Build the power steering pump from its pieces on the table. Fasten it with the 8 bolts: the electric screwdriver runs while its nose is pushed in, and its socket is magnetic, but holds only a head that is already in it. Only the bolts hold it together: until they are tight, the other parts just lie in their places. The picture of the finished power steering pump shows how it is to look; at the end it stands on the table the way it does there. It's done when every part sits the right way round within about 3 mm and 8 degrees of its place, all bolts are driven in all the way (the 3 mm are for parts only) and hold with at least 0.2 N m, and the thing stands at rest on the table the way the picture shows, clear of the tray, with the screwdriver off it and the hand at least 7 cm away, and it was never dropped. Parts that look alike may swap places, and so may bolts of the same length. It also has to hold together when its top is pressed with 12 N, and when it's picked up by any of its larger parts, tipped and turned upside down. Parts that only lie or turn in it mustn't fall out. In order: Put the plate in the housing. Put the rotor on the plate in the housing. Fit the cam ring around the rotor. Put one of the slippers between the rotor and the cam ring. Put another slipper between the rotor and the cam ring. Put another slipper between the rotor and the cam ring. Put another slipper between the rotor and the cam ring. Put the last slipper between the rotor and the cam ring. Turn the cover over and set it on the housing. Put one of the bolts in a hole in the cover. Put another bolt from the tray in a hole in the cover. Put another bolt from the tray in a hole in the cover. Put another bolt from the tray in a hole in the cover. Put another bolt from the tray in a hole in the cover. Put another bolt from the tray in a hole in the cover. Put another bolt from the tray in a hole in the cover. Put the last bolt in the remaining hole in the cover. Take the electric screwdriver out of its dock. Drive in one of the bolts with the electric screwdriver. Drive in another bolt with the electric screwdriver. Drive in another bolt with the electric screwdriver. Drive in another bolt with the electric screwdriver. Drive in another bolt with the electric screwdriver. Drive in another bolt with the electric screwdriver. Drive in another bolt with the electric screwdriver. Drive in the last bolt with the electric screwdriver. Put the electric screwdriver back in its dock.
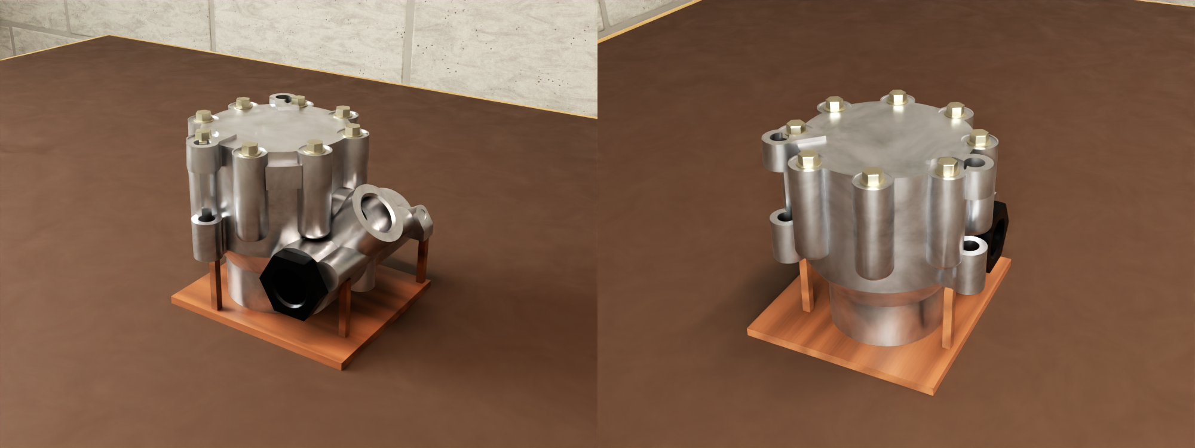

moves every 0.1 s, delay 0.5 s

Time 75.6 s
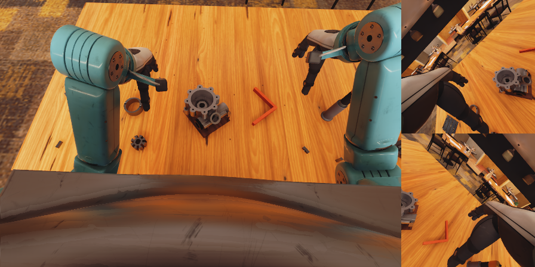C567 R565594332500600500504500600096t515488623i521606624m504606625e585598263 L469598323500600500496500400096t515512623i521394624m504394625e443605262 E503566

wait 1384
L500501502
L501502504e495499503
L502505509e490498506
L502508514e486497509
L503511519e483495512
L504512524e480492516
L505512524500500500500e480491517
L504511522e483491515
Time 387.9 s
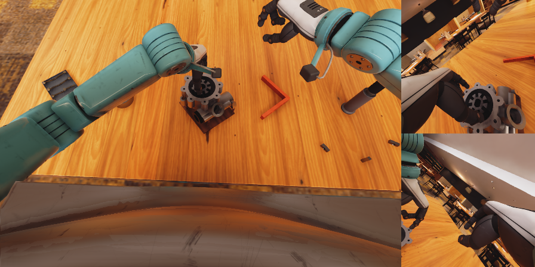C567 R538578350470582549456443569009t515530624i515563625m506544574e618569265 L501611342516599499484501401052t515497625i518408627m505453596e425586291 E503566

Li500499500
Lm500499500
hold
hold
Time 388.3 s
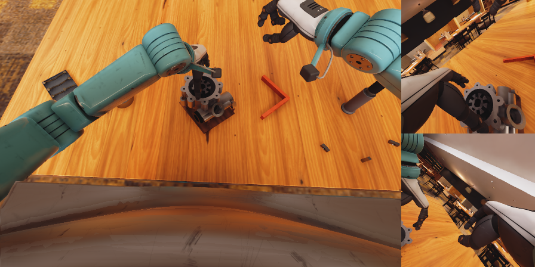C567 R538578350470582549456443569009t515530624i515563625m506544574e618569265 L501611342516599499484501401096t515512623i523395625m506397626e425586291 E503566

hold
L499499501500501500500
L496497501500503500500
L491494501500506500500t500496501i500504500m500506500
L485492502500509501500
L478491503500512502500t500496501
L472490503500515502500t500494501i501497499
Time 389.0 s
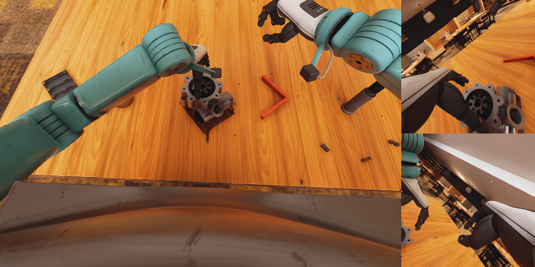C567 R538578350470582549456443569009t515530624i515563625m506544574e618569265 L501611342516599499484501401096t515512623i523396625m506393625e425586291 E503566

L467490503500517501500t500490502i501498500m500503501
L465491504500519501500t500489502i500499500m500504501
L464494504501519502500t500503499i500497498m500500501
L463496504501519502500m500498500
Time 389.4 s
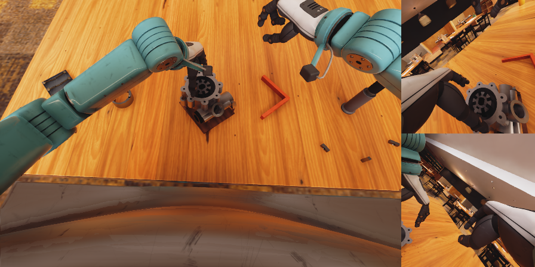C567 R538578350470582549456442569009t515530624i515563625m506544574e618569265 L497609342515599497476501403095t515509624i523401626m506398625e421585291 E503566

L463499504501519502500i500496498
L463501504501520501500
L463503504501520501500i501494498
L463506504501519502500
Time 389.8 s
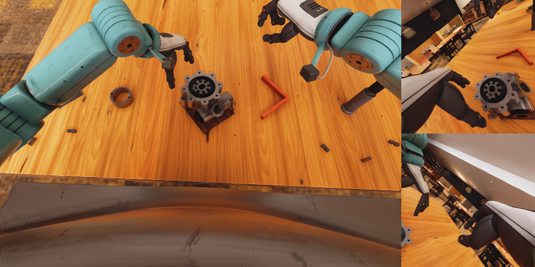C567 R538578350470582549456442569009t515530624i515563625m506544574e618569265 L484605344511599495453501412084t515500626i524402627m506401626e407579289 E503566

L464509504501519502500
L464511504501519501500
L465514504502520501500
L467517503502520502500
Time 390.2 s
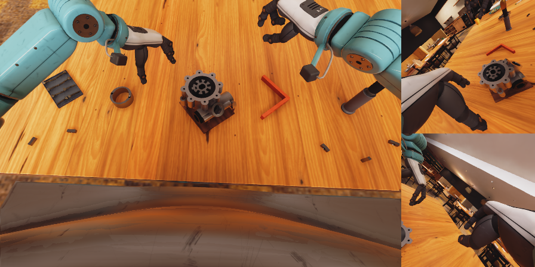C567 R538578350470582549456442569009t515530624i515563625m506544574e618569265 L469604345507600494430501428090t515506624i523402627m506399626e395573285 E503566

L470520502502520502500
L472523502502519501500
L475526503502519501500
L478529503502519501500
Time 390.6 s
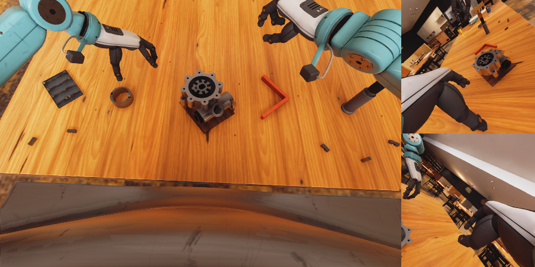C567 R538578350470582549456442569009t515530624i515563625m506544574e618569265 L453607347503600495413500450091t515506624i524402627m506399626e389569282 E503566

L482530503502518501500
L485530502502516501500
L489527501502513501500
L493522500501510501500
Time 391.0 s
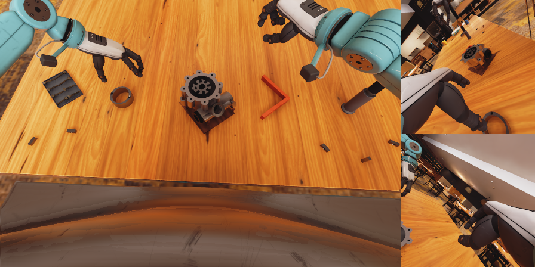C567 R538578350470582549456443569009t515530624i515563625m506544574e618569265 L440616348501600497403500477091t515506624i524402627m506399626e389569282 E503566

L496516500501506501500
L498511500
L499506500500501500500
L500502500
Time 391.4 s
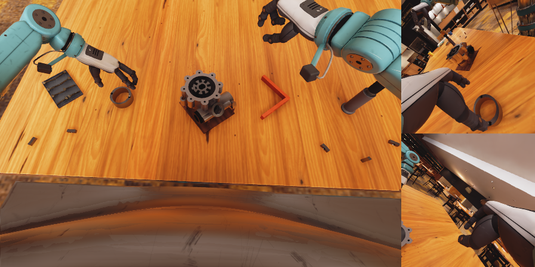C567 R538578350470582549456443569009t515530624i515563625m506544574e618569265 L432628349500600499400500502091t515506624i524402627m506399626e394571286 E503566

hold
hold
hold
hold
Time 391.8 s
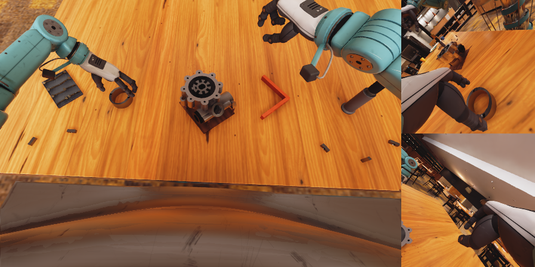C567 R538578350470582549456443569009t515530624i515563625m506544574e618569265 L430635350499600501401499512091t515506624i524402627m506399626e398573288 E503566

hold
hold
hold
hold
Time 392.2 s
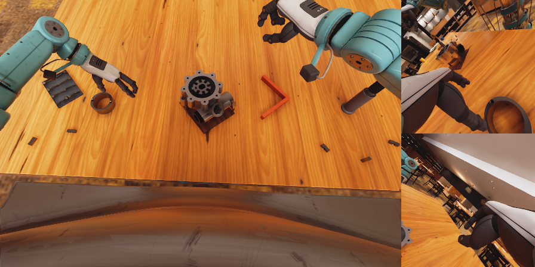C567 R538578350470582549456443569009t515530624i515563625m506544574e618569265 L430636350499600500401499513091t515506624i524402627m506399626e399573288 E503566

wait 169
L499499499
L498496499
L494493498500499500500
L489491496500498500500
L482492493500497500500
L477493491500496500500
L475497490500496500500e482494486
L476503490500496499500
L481507492500497499500
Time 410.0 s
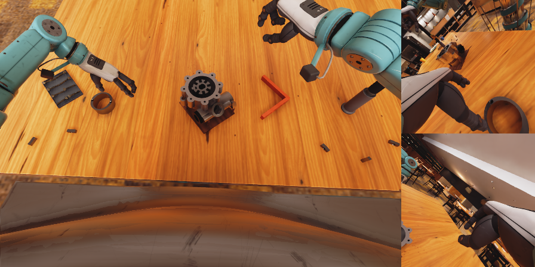C567 R538578350470582549456443569009t515530624i515563625m506544574e618569265 L429634349499600501401499512091t515506624i524402627m506399626e397573287 E503566

L487509495500498500500
L493508498
L497507499500499500500
L500504500
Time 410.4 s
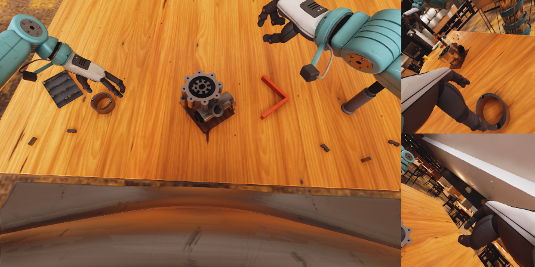C567 R538578350470582549456442569009t515530624i515563625m506544574e618569265 L420632346499600501400499507091t515506624i524402627m506399626e391571282 E503566

hold
hold
hold
hold
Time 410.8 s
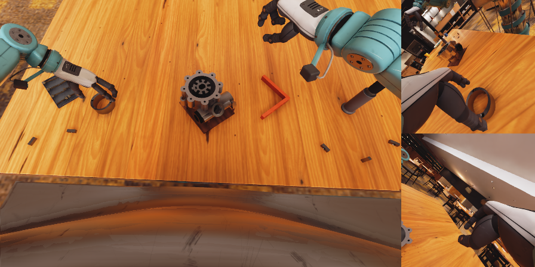C567 R538578350470582549456443569009t515530624i515563625m506544574e618569265 L414635343499600501400499504091t515506624i524402627m506399626e388571279 E503566

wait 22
L500502500
L500503500
L500506500
L500509500
L500510500
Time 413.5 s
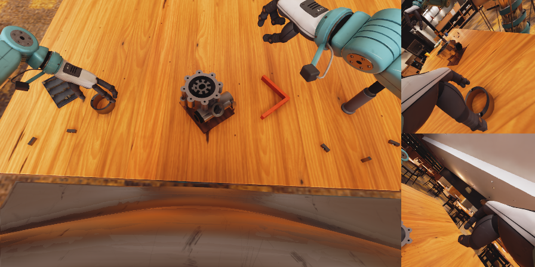C567 R538578350470582549456443569009t515530624i515563625m506544574e618569265 L414636343500600501400500503091t515506624i524402627m506399626e389571279 E503566

L500510500
L501508500
L500506500
hold
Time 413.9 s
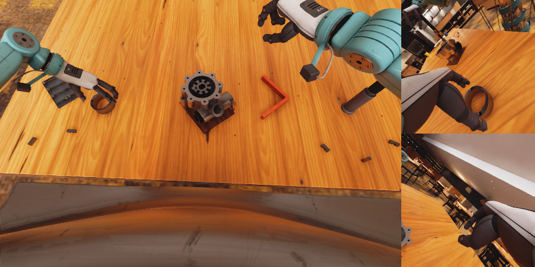C567 R538578350470582549456443569009t515530624i515563625m506544574e618569265 L414637343500600501400500503091t515506624i524402627m506399626e389572280 E503566

hold
Lt500496501i500496499m500501500
Lt500493501i500499499m500504500
Lt500494500
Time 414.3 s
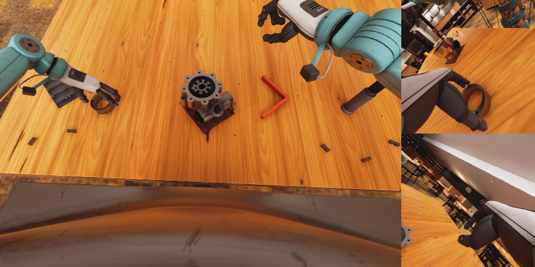C567 R538578350470582549456443569009t515530624i515563625m506544574e618569265 L414641343500600501400500503091t515506624i524402627m506399626e391573280 E503566

Li500502500m500504500
Lt500497500i500503500m500504500
Lt500495500i500504500m500504500
Lt500495500m500505500
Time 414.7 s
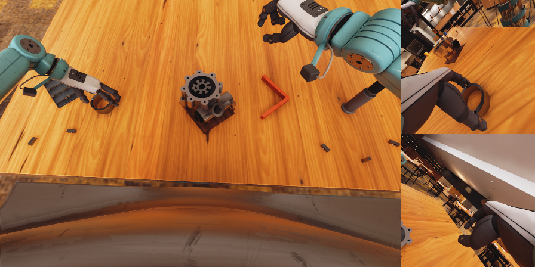C567 R538578350470582549456443569009t515530624i515563625m506544574e618569265 L414642343500600501400500503090t515505624i524400626m506400626e391573280 E503566

Lt500496500i500503500m500505500
Lt500501500i500503500m500505500
L501500500m500501500
Li500503500m500499500
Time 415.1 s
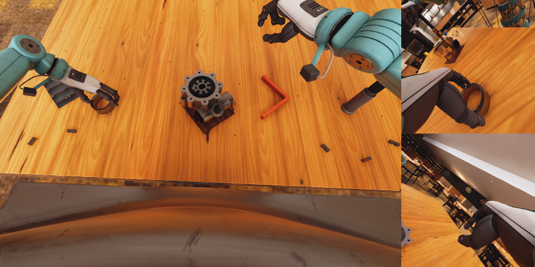C567 R538578350470582549456443569009t515530624i515563625m506544574e618569265 L414642343500600501400500503080t515499624i524403626m506405626e391573280 E503566

hold
Li500503500
Li500503500
L500499500
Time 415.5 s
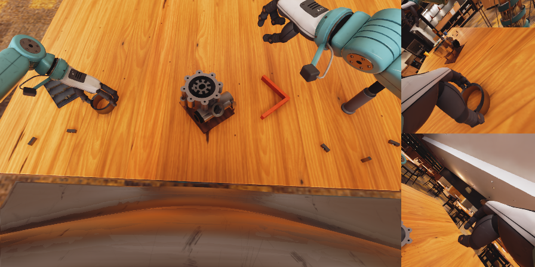C567 R538578350470582549456443569009t515530624i515563625m506544574e618569265 L414642343500600501400500503073t515496624i524407626m506409626e391573280 E503566

L500497500t500495500i500500499m500502500
L499494500t501484500i500505500m500508499
L499491500t501474498i499511500m500513498
L500488500t501473497i499513500m500513498
L501487500t501472497i499516500m500516498
L501490500
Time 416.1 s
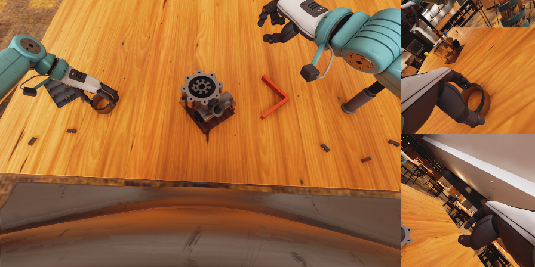C567 R538578350470582549456443569009t515530624i515563625m506544574e618569265 L414641343500600501400499503073t515497624i524410626m506408626e391573280 E503566

hold
L500498501t501471496
hold
L500499500
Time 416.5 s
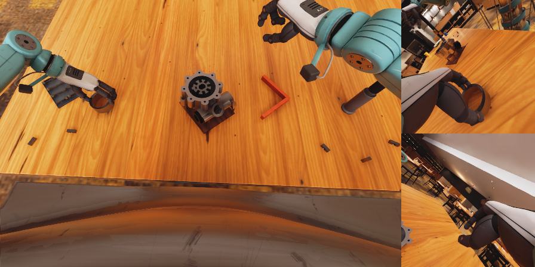C566 R539576349469582549456443569009t515530624i515563625m506544574e621567265 L415636341499600501400499502068t515493625i524410625m506410625e392570277 E503566

hold
hold
hold
hold
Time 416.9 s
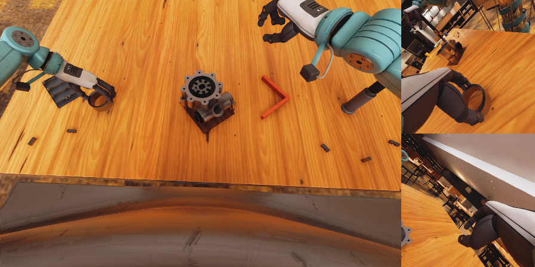C567 R538578350470582549456443569009t515530624i515563625m506544574e618569265 L414636343500600501400500503068t515494625i524411626m506411625e389572279 E503566

hold
hold
hold
hold
hold
Lt502471497
hold
Lt502471496i498515499
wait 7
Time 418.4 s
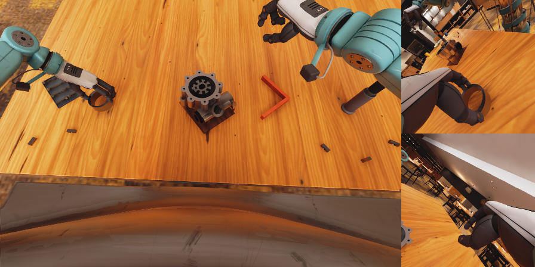C567 R538578350470582549456443569009t515530624i515563625m506544574e618569265 L414636343500600501400500503068t515494625i524411625m506411625e389572279 E503566

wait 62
Lt501471497m501515498
hold
hold
Lt501471496
L502497500499499500500
L505495500499498500500
L511491500500494500500
L516488500501491501500
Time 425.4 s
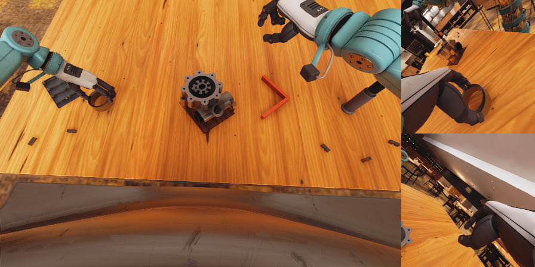C567 R538578350470582549456443569009t515530624i515563625m506544574e618569265 L414636343500600501400500503068t515494625i524412625m507411625e389572279 E503566

L523484500501487501500
L529480500500484500500e489494489
L534478499500482500500
L536477499500481500500t502471497
L538479499500480500500
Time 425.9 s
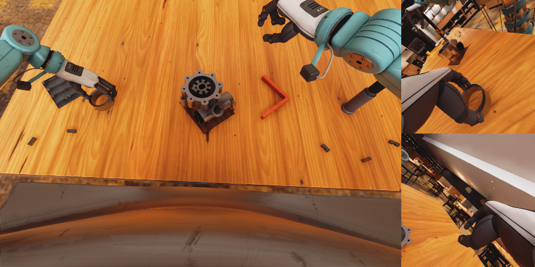C567 R538578350470582549456443569009t515530624i515563625m506544574e618569265 L416635343499600500400499499068t515494624i524412625m507411625e388571278 E503566

L539479500500480500500
L540479500500480500500
L540480500499480500500t502471496
L541482500499480500500
